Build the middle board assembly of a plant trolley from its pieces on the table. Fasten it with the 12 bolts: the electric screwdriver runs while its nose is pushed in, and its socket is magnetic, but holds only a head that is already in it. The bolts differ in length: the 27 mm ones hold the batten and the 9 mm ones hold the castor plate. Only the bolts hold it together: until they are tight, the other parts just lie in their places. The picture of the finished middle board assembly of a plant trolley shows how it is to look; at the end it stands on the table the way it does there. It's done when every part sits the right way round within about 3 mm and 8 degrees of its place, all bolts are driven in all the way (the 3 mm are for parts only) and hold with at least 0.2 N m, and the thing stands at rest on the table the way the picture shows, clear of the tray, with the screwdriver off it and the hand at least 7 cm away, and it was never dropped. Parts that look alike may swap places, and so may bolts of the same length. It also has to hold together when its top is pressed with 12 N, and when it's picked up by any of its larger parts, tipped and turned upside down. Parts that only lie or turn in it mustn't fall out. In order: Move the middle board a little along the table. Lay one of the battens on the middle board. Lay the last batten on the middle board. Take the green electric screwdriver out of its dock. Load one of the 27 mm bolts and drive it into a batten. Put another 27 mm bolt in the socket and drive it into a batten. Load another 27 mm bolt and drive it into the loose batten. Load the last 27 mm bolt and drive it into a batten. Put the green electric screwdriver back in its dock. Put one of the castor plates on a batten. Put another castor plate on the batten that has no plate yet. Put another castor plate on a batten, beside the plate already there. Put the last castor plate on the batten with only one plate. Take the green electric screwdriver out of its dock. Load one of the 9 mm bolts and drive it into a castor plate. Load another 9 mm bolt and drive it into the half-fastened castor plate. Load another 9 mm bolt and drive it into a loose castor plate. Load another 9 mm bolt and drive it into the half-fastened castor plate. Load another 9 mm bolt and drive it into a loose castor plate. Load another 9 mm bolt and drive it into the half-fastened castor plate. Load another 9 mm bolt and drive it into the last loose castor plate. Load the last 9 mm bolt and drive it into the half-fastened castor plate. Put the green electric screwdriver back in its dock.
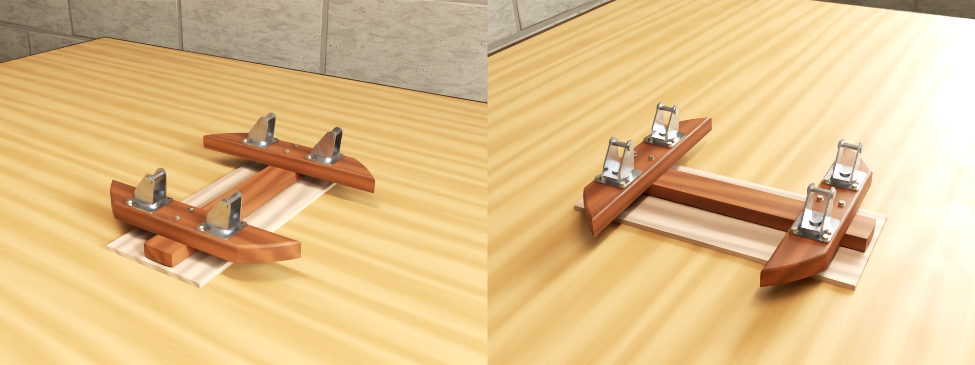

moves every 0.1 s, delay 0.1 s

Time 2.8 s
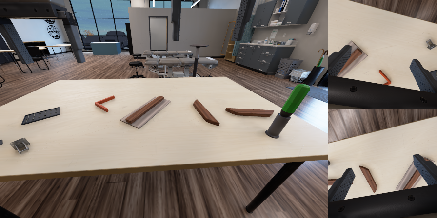C532 R519501316500600500400500492110e572480280 L433513322500600500400500492110e401491267 E496532

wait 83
R500498500 L500498500
R500492500e500492500 L500492500e500492500
R500486500e501485500 L500485500e499485500
R500480500e501479500 L500480500e499479500
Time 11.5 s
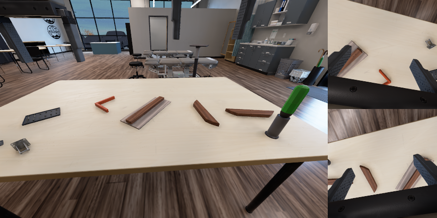C532 R519500316500600500400500492110e572480280 L433511322500600500400500492110e401491266 E496532

R500476500e501475500 L500477500e499476500
R500472500e500471500 L500472500e499471500
R500468500e501467501 L500468500e499467500
R500466500e502463502 L500466500e498464501
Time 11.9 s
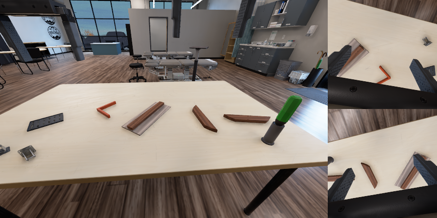C532 R522499313500600500400500493110e574480277 L436511320500600500400500493110e403491265 E496532

R499466500e505460504 L500465500e495462502
R500466500e507459506 L500466500e492461503
R500467500e510459510 L500468500e489461504
R499470500e512460513 L501471501e487463505
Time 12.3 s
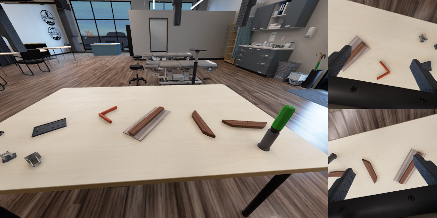C531 R522494317499600501400499493110e572477278 L436506324501600501400501492110e407487267 E496532

R499474501e513463516 L501475501e485466507
R500479501e514467517 L500479501e483471507
R500485501e515473518 L500486501e482477507
R499491501e514480516 L500492501e484484507
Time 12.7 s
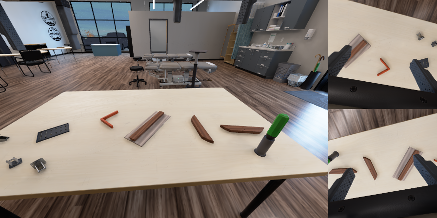C532 R519491316499600501400499493110e569472277 L433502323500600501400500493110e404482267 E496532

Re511487513 L500498501e487490505
hold
hold
hold
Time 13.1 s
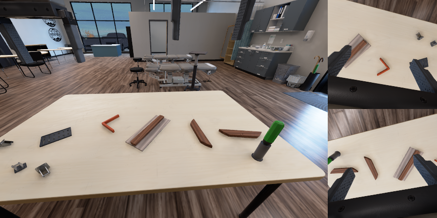C532 R521501314500600500400500493110e573479278 L435513322500600500400500493110e402490266 E496532

R500499500
hold
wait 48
E488506
E461520
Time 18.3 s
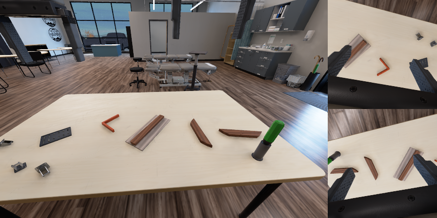C532 R521500314500600500400500493110e573479278 L435512322500600500400500493110e402490266 E496532

E431535
E411546
E413545
E436533
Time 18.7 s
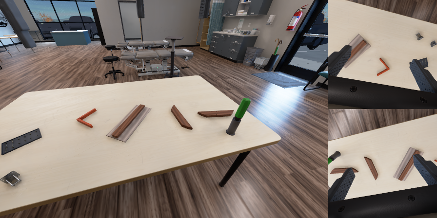C537 R505500319500600500403500474110e563479294 L419511310500600500403500474110e398490250 E480540

hold
hold
hold
hold
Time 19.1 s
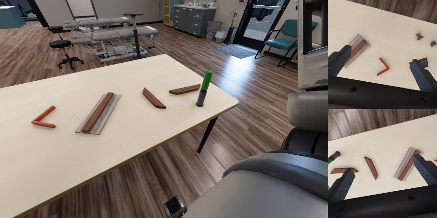C545 R477496320500600500412500452110e539475309 L396507290500600500413500452110e390485227 E470545

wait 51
E503500
E519500
E548500
E583500
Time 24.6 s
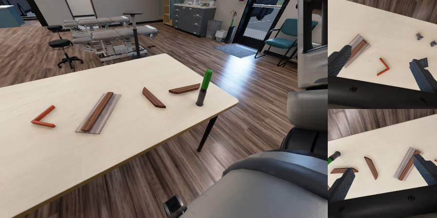C545 R477495320500600500413500451110e539474309 L396507290500600500413500451110e390485226 E471545

E613500
E631500
E636500
E625500
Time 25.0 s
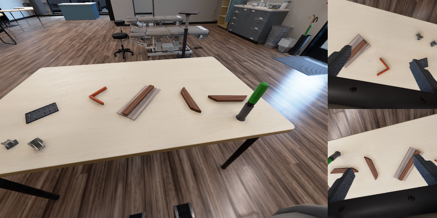C545 R512494321500600500401500484110e568473289 L427506320500600500401500484110e399484263 E495545

E602500
E566500
hold
hold
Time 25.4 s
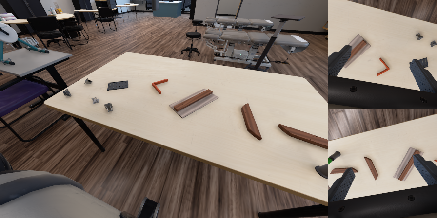C545 R557497302500600500406500535110e589476247 L482508344500600500406500535110e429487308 E523545

hold
hold
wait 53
B500500498
R502500498500501500500 L503500500500501500500 B503500490
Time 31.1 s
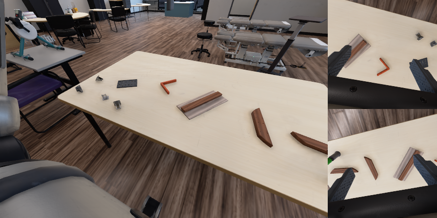C545 R561497297500600500409500542110e589476240 L489508344500600500409500542110e434487312 E525545

R506500494500502500500 L510500500500502500500 B507500477
R513500491500504500500 L520500501500504500500 B511500462
R516501488500506500500e513498485 L526500501500506500500 B514499449
R516500486500506500500 L526500500500506500500 B517499439
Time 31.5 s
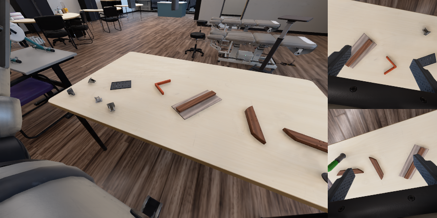C545 R569497293500600500413500550110e596476233 L502508347500600500413500550110e448486319 E525545

R513500486500505500500 L523500499500505500500 B519499432
R510500490500504500500e506500488 L518501499500504500500 B521499428
R506500493500503500500 L512500499500503500500 B521498427
R503500496 L506500499 B520498429
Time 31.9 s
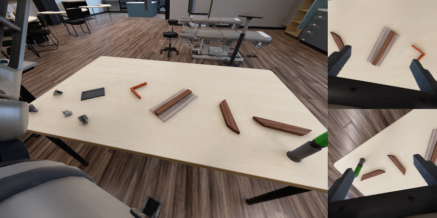C545 R571498290500600500416500554110e597476231 L508509347500600500416500554110e449486318 E525545

R500499499 L500500500 B518499435
R496499503500499500500 L494500501501499500500 B516500444
R492500508500497500500 L486500501501497500500 B512500455
R489500511500495500500 L481500500500495500500 B509499468
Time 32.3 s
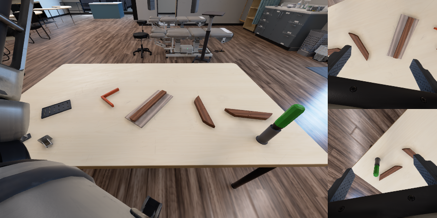C545 R573498289500600500416500554110e599476231 L509509346500600500416500554110e451486316 E525545

R487499512500495500500 L477499500500495500500 B505499483
R485500513500494500500 L475499500500494499500
R485500513500494500500 L475500500500494499500
R488500509500496500500 L481500499500496500500
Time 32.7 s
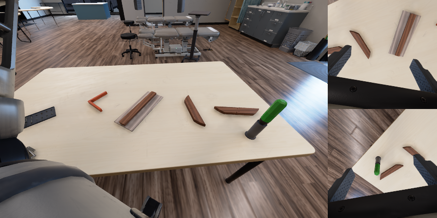C545 R565495296500600500411500545110e593473239 L496506346500600500411500545110e439484314 E525545

R495500505 L491500499
R499501502500499500500 L497500500
hold
L500500500500499500500
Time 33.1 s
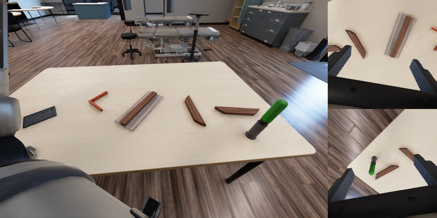C545 R562495299500600500409500541110e591473242 L491506346500600500409500542110e435485314 E525545

hold
hold
hold
hold
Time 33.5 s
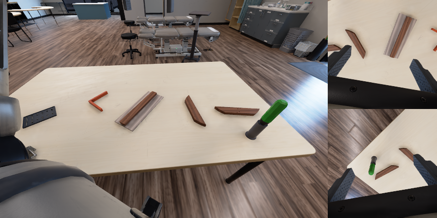C545 R562495299500600500409500541110e591473242 L491506346500600500409500541110e435485314 E525545

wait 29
L500500500500500500460
L499503501500498500460
L498507502500494500466e496500499
L496514505500487500500e493498496
L495521507500481500500e490496494
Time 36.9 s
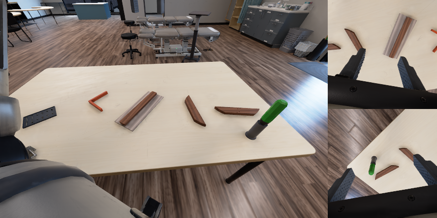C545 R561494298500600500409500542110e589472240 L489508347500600500407500536062e432484314 E525545

L492529510500475500500
L491535511500470500500e486506500
L490538512500468500500
L490538512500467499500
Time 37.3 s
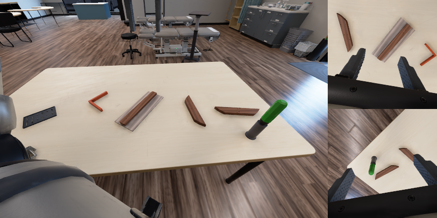C545 R561494298500600500409500542110e589472240 L486521351499600500400499497062e427486314 E525545

L490538512500467499500
L490538512500467500500
L491538512500467500500
L491537513500467500500
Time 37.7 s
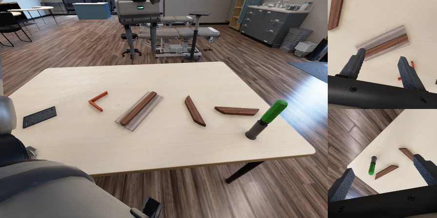C545 R561494298500600500409500542110e589472240 L482538356500600500413500450062e422492316 E525545

L491537513500467500500
L490538512501467500500e494518506
L490538512501467500500
L490538512500467500500e495519506
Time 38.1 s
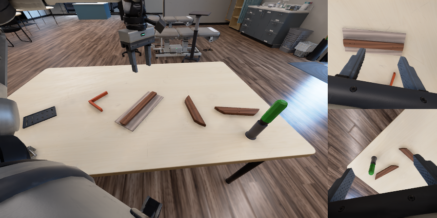C545 R561494298500600500409500542110e589473240 L478555361500600500448500415062e420499318 E525545

L491537512500467500500
L492538512500467500500e497522507
L491538512500467500500
L491538512500467500500
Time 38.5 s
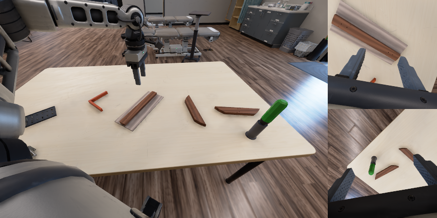C545 R562495299500600500409500541110e591473242 L475569366500600500490500400062e421506320 E525545

L491537513501467500500e500518505
L490538513501467500500
L490538513500467500500
L491537512500467500500
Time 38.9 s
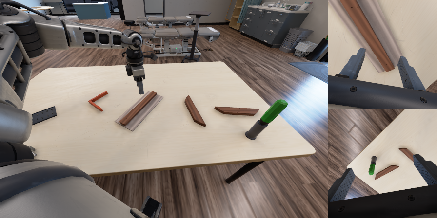C545 R561494298500600500409500542110e589472240 L470585372500600500538500407062e420513323 E525545

L492537511501469500500
L492537510501471500500
L493534509501476500500
L495530507500482500500
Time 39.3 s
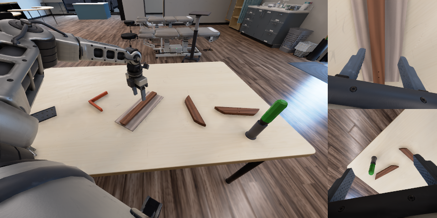C545 R561494298500600500409500542110e589472240 L466602377500600500576500434062e423520326 E525545

L497522504500489500500
L499514502
L500507500
L500503500
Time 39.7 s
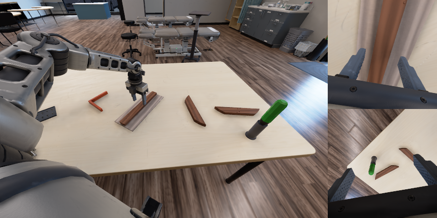C545 R561494297500600500409500542110e589472240 L465612379500600500586500449062e426526327 E525545

hold
hold
hold
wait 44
L500502500
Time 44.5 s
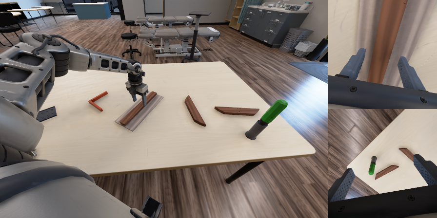C545 R561494298500600500409500542110e589472240 L465613379500600500586500449062e426526327 E525545

L500504500
L500509500
L500512500
L500514500500499500500
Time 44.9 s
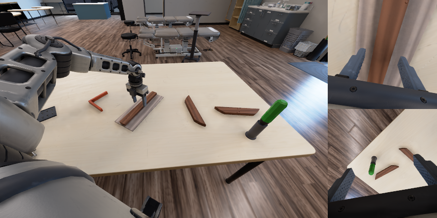C545 R561494298500600500409500542110e589472240 L465616379500600500586500449062e427528327 E525545

L500514500
L499512500
L499508500
L500504500
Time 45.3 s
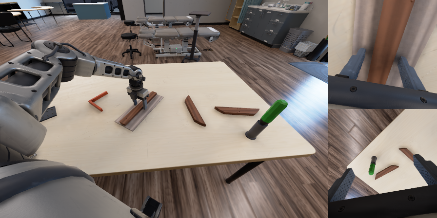C545 R561494298500600500409500542110e589472240 L465621379500600500587500450062e428530328 E525545

L500502500500500500460
L500501500500500500460
L500501500500500500460
L500501501500500500490
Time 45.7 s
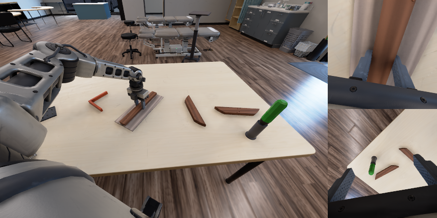C545 R561494298500600500409500542110e589472240 L465621379500600500587500450037e428531328 E525545

L500501501500500500490
L500501500500500500490
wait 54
L500497500
L500493500
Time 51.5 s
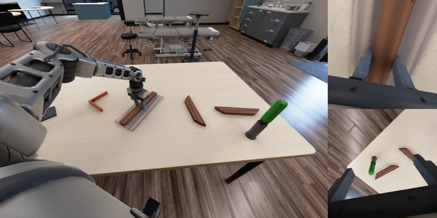C545 R561494298500600500409500542110e589472240 L465621379500600500587500450037e428531328 E525545

L501486497501501500500
L502480492501502500500e487492496
L505480484500503500500
L509484475499505500500
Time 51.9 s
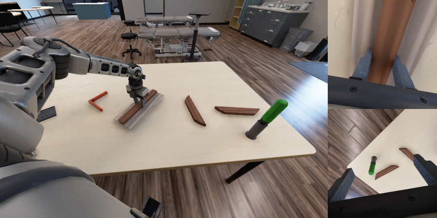C545 R562494299500600500409500541110e591473242 L465616376500600501586501449037e426528326 E525545

L513490467500507500500
L514497462500508500500
L512504465499507500500
L509510472499506500500
